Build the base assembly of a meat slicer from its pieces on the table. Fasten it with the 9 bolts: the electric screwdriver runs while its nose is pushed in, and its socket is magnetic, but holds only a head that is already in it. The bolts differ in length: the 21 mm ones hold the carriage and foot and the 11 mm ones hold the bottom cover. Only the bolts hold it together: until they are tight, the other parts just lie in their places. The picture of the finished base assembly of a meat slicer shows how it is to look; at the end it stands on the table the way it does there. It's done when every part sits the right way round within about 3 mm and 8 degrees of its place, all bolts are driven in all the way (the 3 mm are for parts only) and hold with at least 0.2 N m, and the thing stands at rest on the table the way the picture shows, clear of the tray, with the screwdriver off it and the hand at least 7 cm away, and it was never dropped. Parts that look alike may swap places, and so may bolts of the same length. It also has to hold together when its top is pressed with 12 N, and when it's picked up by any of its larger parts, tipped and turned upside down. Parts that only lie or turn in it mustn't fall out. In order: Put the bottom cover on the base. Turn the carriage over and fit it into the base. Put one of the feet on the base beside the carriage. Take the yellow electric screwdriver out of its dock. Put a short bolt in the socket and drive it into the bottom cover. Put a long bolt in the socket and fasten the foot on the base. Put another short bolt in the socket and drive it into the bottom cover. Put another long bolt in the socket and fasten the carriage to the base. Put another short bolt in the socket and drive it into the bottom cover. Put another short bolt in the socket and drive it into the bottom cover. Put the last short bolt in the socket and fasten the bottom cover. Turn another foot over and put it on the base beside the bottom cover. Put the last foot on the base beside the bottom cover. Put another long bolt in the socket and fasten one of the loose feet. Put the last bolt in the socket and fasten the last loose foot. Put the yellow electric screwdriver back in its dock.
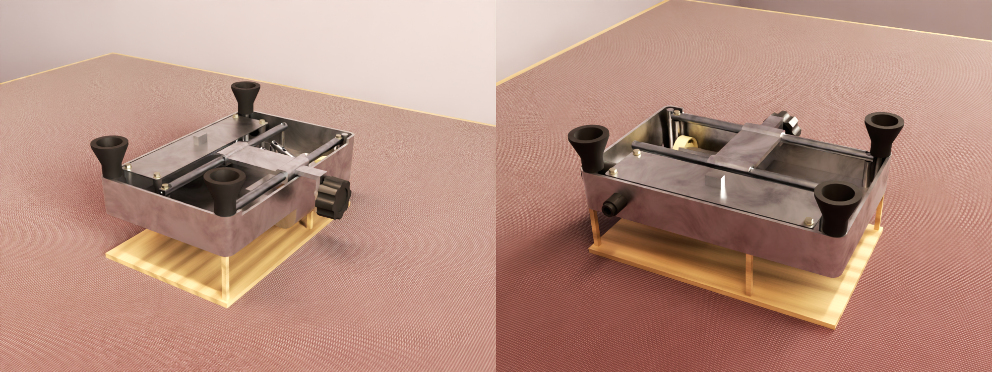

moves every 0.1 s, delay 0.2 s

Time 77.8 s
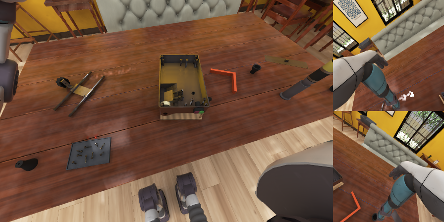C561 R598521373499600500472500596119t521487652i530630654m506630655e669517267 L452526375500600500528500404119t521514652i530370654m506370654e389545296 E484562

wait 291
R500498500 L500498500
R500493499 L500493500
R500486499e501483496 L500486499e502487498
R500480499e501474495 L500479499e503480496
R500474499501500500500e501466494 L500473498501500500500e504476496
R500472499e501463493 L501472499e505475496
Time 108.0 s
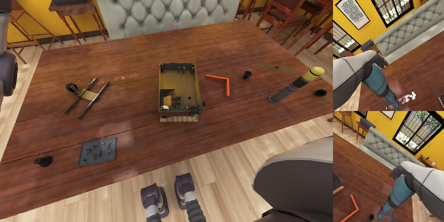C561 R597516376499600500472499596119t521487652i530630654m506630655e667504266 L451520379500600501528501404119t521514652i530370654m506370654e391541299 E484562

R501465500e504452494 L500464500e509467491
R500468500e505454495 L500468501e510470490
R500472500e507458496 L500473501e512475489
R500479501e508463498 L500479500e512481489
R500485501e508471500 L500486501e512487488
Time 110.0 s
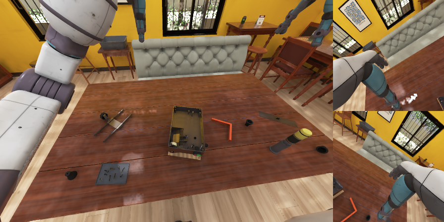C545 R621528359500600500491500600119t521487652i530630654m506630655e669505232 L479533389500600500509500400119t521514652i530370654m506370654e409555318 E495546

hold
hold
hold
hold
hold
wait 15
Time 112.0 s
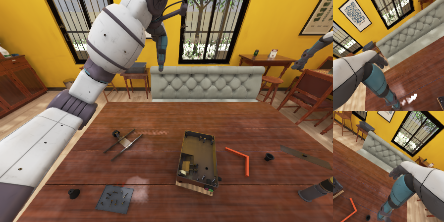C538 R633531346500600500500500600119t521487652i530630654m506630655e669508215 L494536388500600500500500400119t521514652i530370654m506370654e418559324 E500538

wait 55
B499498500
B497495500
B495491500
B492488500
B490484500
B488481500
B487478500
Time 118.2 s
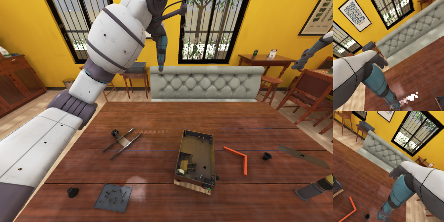C538 R633531346500600500500500600119t521487652i530630654m506630655e669508215 L494536388500600500500500400119t521513652i530370654m506370654e419559324 E500538

B485475500
B483472500
B481469500
B480467500
B479465500
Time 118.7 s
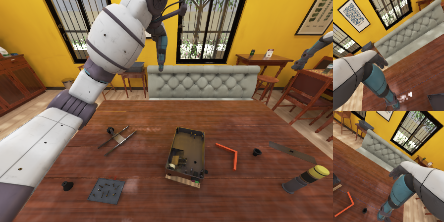C538 R633531346500600500500500600119t521487652i530630654m506630655e669508215 L494536388500600500500500400119t521513652i530370654m506370654e419559324 E500538

B478464500
B477462500
B476461500
B476460500
B475459500
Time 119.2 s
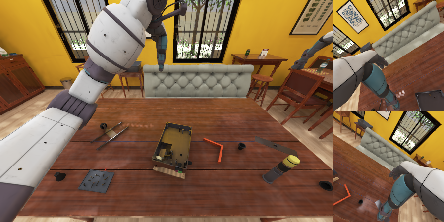C538 R633531346500600500500500600119t521487652i530630654m506630655e671508214 L494536388500600500500500400119t521514652i530370654m506370654e421559323 E500538

B475459500
B475459500
B475459500
B476460500
B476461500
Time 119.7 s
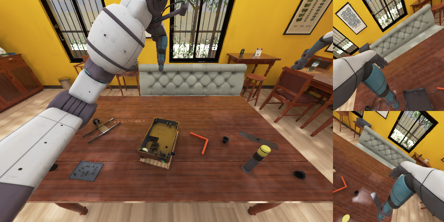C538 R633531346500600500500500600119t521487652i530630654m506630655e668508215 L494536388500600500500500400119t521514652i530370654m506370654e418559324 E500538

B477462500
B478464500
B479466500
B480468500
B482470500
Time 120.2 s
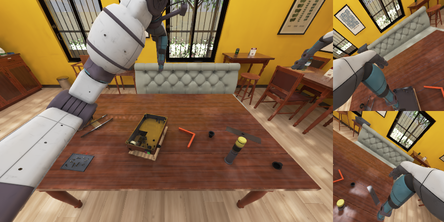C538 R633531346499600500500500600119t521487652i530630654m506630655e668508215 L494536388500600500500500400119t521514652i530370654m506370654e418559324 E500538

B483472500
B485475500
B487478500
B489481500
B491485500
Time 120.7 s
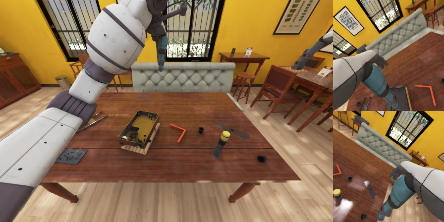C538 R633531346499600500500500600119t521487652i530630654m506630655e669508215 L494536388500600500500500400119t521514652i530370654m506370654e419559324 E500538

B493488500
B495492500
B497495500
hold
hold
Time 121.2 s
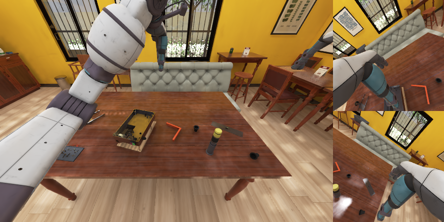C538 R633531346499600500500500600119t521487652i530630654m506630655e668508215 L494536388500600500500500400119t521514652i530370654m506370654e418559324 E500538

hold
hold
hold
hold
hold
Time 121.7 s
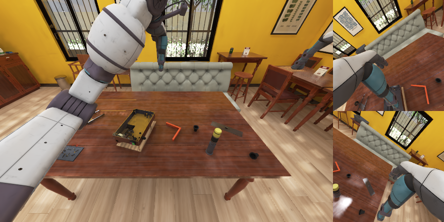C538 R633531346500600500500500600119t521487652i530630654m506630655e669508215 L494536388500600500500500400119t521514652i530370654m506370654e419559324 E500538

hold
hold
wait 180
Ri499500500m500497500
Ri497500500m500476497
Ri494500500m501442479
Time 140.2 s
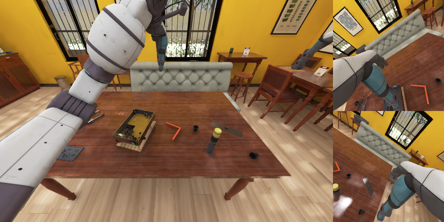C538 R633531346500600500500500600119t521487652i530630654m506630655e669508215 L494536388500600500500500400119t521514652i530370654m506370654e418559324 E500538

Ri493500499m502432450
Rm502453445
Rm502482461
hold
hold
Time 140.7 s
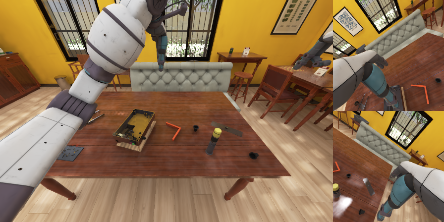C538 R633531346500600500500500600085t521486652i523626654m507558609e669508215 L494536388500600500500500400119t521514652i530370654m506370654e418559324 E500538

hold
Rm500500499
hold
R503502500
R507505501500500501500
R513510501500499502500e503509499
R518514502499499503500
